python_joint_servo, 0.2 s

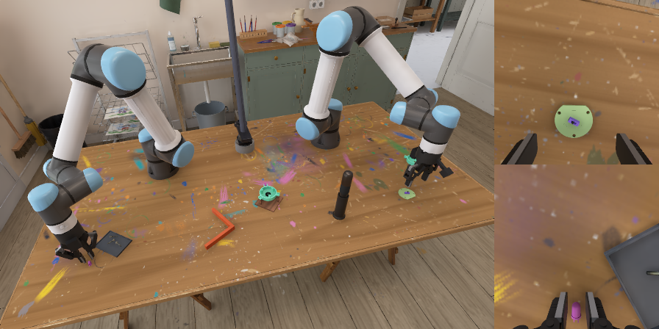R joints -47 17 122 142 86 110, 506 -673 32, 8 3 -100, -39 92 0, 19. L joints -34 9 119 129 89 -23, 533 567 102, 1 -1 -100, 18 -98 1, 76. Camera 1172 -193 853, -77 13 -63, 21 98 -6
right.servo_j([-0.819, 0.305, 2.137, 2.471, 1.497, 1.927])
right.gripper.move(0.019)
left.servo_j([-0.587, 0.155, 2.082, 2.249, 1.553, -0.409])
left.gripper.move(0.076)

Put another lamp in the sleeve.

right.servo_j([-0.813, 0.315, 2.137, 2.482, 1.507, 1.933])
